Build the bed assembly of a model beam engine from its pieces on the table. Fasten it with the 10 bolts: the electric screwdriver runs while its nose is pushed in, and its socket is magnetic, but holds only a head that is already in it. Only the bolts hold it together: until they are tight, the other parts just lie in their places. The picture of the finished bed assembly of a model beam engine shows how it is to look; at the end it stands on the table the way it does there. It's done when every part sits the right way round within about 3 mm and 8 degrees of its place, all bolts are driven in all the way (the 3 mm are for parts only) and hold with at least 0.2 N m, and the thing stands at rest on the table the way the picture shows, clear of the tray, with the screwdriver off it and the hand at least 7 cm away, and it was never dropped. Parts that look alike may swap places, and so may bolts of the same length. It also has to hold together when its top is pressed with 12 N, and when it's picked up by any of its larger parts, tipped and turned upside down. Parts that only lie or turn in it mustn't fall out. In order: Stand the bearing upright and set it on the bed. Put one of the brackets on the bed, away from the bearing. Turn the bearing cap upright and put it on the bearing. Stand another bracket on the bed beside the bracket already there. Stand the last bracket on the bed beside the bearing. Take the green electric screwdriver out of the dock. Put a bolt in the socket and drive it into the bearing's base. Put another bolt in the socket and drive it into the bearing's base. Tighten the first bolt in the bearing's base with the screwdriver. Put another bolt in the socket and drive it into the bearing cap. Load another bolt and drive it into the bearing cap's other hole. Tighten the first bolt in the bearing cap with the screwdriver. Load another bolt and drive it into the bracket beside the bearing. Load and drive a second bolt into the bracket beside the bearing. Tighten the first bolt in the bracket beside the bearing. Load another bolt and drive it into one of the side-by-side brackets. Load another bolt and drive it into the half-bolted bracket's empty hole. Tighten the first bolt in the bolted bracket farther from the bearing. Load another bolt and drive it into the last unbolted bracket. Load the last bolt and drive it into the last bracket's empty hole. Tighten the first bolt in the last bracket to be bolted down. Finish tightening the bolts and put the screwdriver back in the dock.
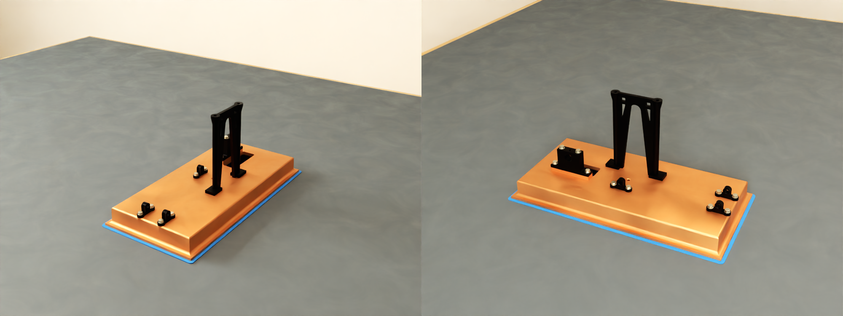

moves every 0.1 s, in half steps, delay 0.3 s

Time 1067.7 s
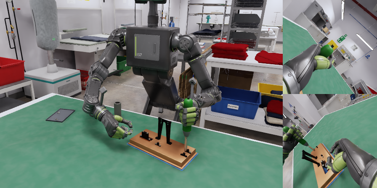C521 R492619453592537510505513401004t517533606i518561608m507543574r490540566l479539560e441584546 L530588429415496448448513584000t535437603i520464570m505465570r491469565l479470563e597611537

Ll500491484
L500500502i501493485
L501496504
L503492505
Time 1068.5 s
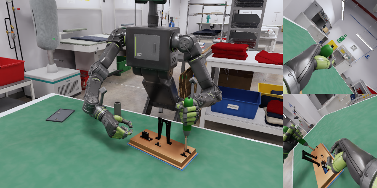C521 R492619453592537510505513401004t517533606i518561608m507543574r490540566l479539560e440584546 L530587429415495448448512584000t535437603i520464570m505466570r491469565l478471563e597611537

L499480506l500490485
L499480504e519484485
L500482500
L505484495i501492486m500489489
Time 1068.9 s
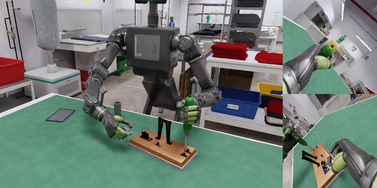C521 R492619453592537510505513401004t517533606i518561608m507543574r490540566l479539560e440584546 L531586429415493448447512584000t535437603i520464570m505466570r491469565l478471563e597612537

L514488488
L521494487
L516500491
L507504497
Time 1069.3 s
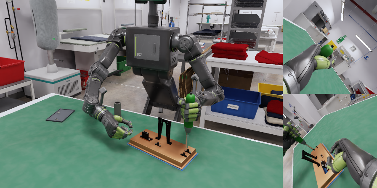C521 R492619453592537510505513401004t517533606i518561608m507543574r490540566l479539560e440584546 L532583428415494448447512584000t535437603i520464570m505466570r491469565l478471563e599609535

hold
hold
hold
hold
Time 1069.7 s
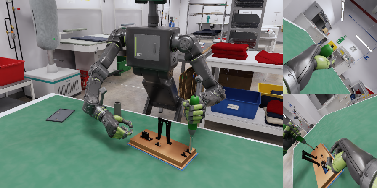C521 R492619453592537510505513401004t517533606i518561608m507543574r490540566l479539560e440584546 L535584426415494448448512584000t535437603i520464570m506466570r491469565l478471563e600608534

hold
hold
hold
hold
hold
hold
hold
Lr499487489
hold
Ll501490485
hold
hold
Lr498487489l500490485
hold
hold
hold
hold
hold
Lr498488488
hold
hold
hold
hold
Lr499487488
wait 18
Ll499490485
hold
hold
Ll500490485
hold
hold
hold
hold
hold
Lm500488489
hold
hold
hold
hold
Ll501490485
hold
hold
Li500492487
Ll500490485
hold
hold
hold
Li501492486
hold
hold
Lm499489489
hold
hold
hold
hold
hold
hold
Lm500489489
hold
hold
Li501492486
hold
hold
hold
hold
hold
hold
hold
hold
hold
Lm500489489
hold
L499498504
L499500506
L499502506
L499502504l499491485
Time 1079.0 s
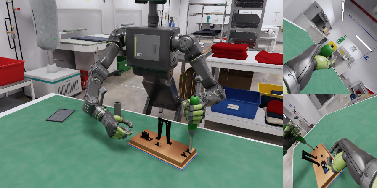C521 R492619453592537510505513401004t517533606i518561608m507543574r490540566l479539560e440584546 L535584426415494448447512584000t535437603i520464570m505465570r491469565l479470563e600608534

hold
L499500504
L497500504l500490485
L496500501
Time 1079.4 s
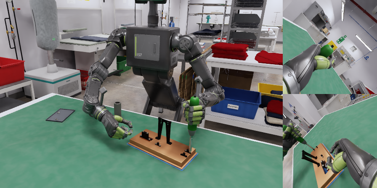C521 R492619453592537510505513401004t517533606i518561608m507543574r490540566l479539560e440584546 L535585426415494448447512584000t535437603i520464570m505465570r491469565l478471563e600609535

L496500501
L496502501
L496502501l500490485
L496500501
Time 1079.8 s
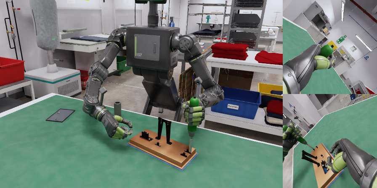C521 R492619453592537510505513401004t517533606i518561608m507543574r490540566l479539560e440584546 L534586426415494448447513584000t535437603i520464570m505465570r491469565l478471563e599610536

L498502502
Lm500489488
Ll501490485
hold
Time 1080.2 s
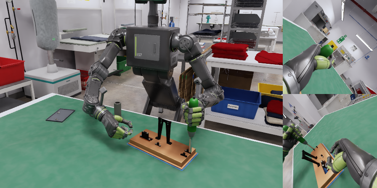C521 R492619453592537510505513401004t517533606i518561608m507543574r490540566l479539560e440584546 L534587426415495448448513584000t535437603i520464570m505465570r491469565l478471563e599609535

hold
hold
hold
hold
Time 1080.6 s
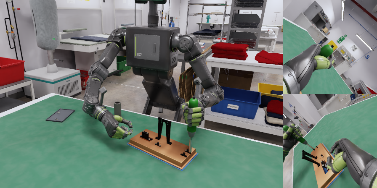C521 R492619453592537510505513401004t517533606i518561608m507543574r490540566l479539560e440584546 L534587426415495448448513584000t535437603i520464570m506466570r491469565l479470563e599609535

Ll500490485
Lm500489489
hold
hold
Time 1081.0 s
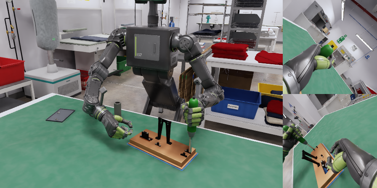C521 R492619453592537510505513401004t517533606i518561608m507543574r490540566l479539560e440584546 L534587426415495448448513584000t535437603i520464570m506466570r491469565l479470563e599609535

Li502492486
hold
L500502502
hold
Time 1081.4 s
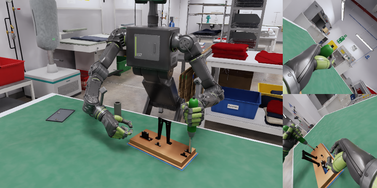C521 R492619453592537510505513401004t517533606i518561608m507543574r490540566l479539560e440584546 L534587426415495448448513584000t535437603i520464570m506466570r491469565l479470563e599609535

Li501492486
hold
L500502502
hold
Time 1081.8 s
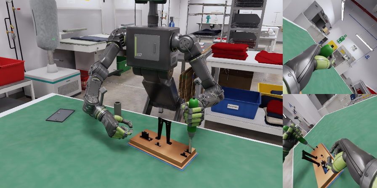C521 R492619453592537510505513401004t517533606i518561608m507543574r490540566l479539560e440584546 L534587426415495448448513584000t536437603i520464570m506466570r491469565l479470563e599609535

L500504500
hold
L500502502i501492486
Lr498488488
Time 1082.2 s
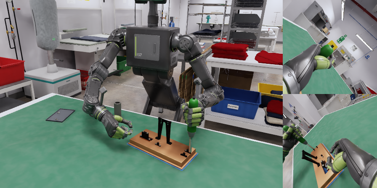C521 R492619453592537510505513401004t517533606i518561608m507543574r490540566l479539560e440584546 L534587426415495448448513584000t536437603i520464570m506466570r491469565l479470563e599609535

hold
L500504502
Li500492486m499488489l499490485
hold
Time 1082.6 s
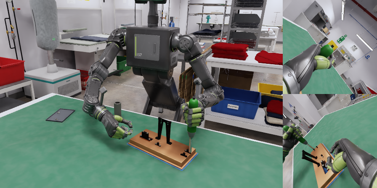C521 R492619453592537510505513401004t517533606i518561608m507543574r490540566l479539560e440584546 L534587426415495448448513584000t536437603i520464570m506466570r491469565l479470563e599609535

hold
L500504502
Ll500490485
hold
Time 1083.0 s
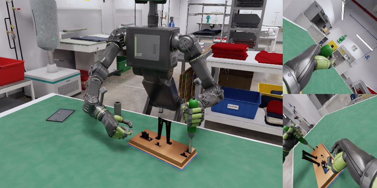C521 R492619453592537510505513401004t517533606i518561608m507543574r490540566l479539560e440584546 L534587426415495448448513584000t535437603i520464570m505465570r491469565l478471563e599610535

hold
hold
L500504502i501492485
hold
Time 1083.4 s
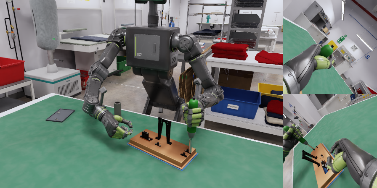C521 R492619453592537510505513401004t517533606i518561608m507543574r490540566l479539560e440584546 L534587426415495448448513584000t535437603i519464570m505465570r491469565l478471563e599610535

hold
Lm500489489r499487489
hold
Ll501490485
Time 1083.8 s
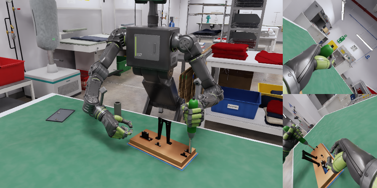C521 R492619453592537510505513401004t517533606i518561608m507543574r490540566l479539560e440584546 L534588426415495448448513584000t535437603i520464570m505465570r491469565l478471563e599610535

hold
L500504502
hold
hold
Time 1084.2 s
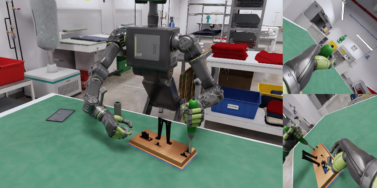C521 R492619453592537510505513401004t517533606i518561608m507543574r490540566l479539560e440584546 L534588426415495448448513584000t535437603i520464570m505465570r491469565l479470563e599610535

Lr498488488
hold
hold
hold
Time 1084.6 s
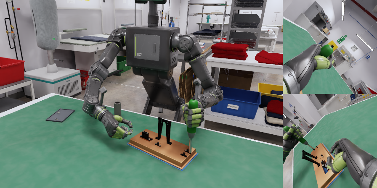C521 R492619453592537510505513401004t517533606i518561608m507543574r490540566l479539560e440584546 L534588426415495448447513584000t535437603i520464570m505465570r491469565l479470563e598610535

hold
Lr499488488l500491484
hold
hold
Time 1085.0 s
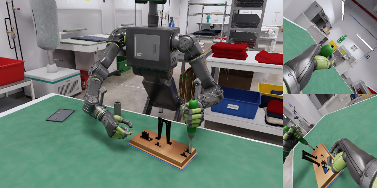C521 R492619453592537510505513401004t517533606i518561608m507543574r490540566l479539560e440584546 L534588426415495448448513584000t535437603i520464570m505465570r491469565l479470563e599610535

hold
hold
L500500502l500490485
L500498502
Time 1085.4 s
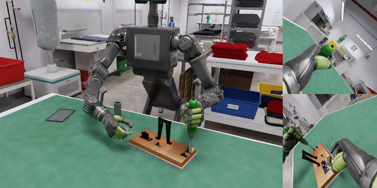C521 R492619453592537510505513401004t517533606i518561608m507543574r490540566l479539560e440584546 L534588426415495448448513584000t535437603i520464570m505465570r491469565l478471563e599610535

L500496502
hold
Lm500489488
L500500502
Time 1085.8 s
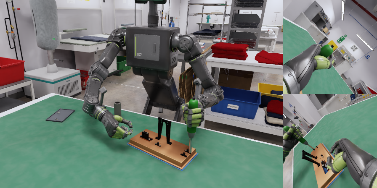C521 R492619453592537510505513401004t517533606i518561608m507543574r490540566l479539560e440584546 L534588426415495448448513584000t535437603i520464570m505465570r491469565l478471563e599610535

L500502502
L498504502
L498506502i501492485
hold
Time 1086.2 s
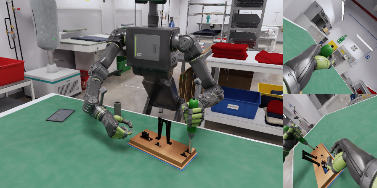C521 R492619453592537510505513401004t517533606i518561608m507543574r490540566l479539560e440584546 L534587426415495448448513584000t535437603i520464570m506466570r491469565l478471563e599610535

Lm500489489
hold
hold
hold
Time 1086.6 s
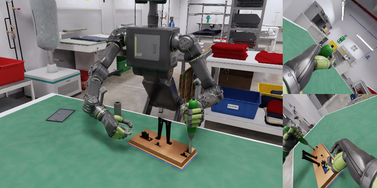C521 R492619453592537510505513401004t517533606i518561608m507543574r490540566l479539560e440584546 L534588426415495447447513584000t535437603i520464570m506466570r491469565l478470563e598610536

hold
hold
hold
hold
